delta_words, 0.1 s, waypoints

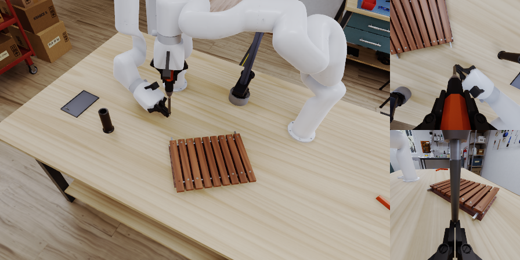R -67 804 739, 77 27 -59, -61 -1 -80, 2. L -48 599 726, -1 100 0, -100 -1 2, 30. Camera 887, 6 78 62, 100 -8 0

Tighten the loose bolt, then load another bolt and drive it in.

R down 1 tipaway 0 open 14 L up 1 close 30
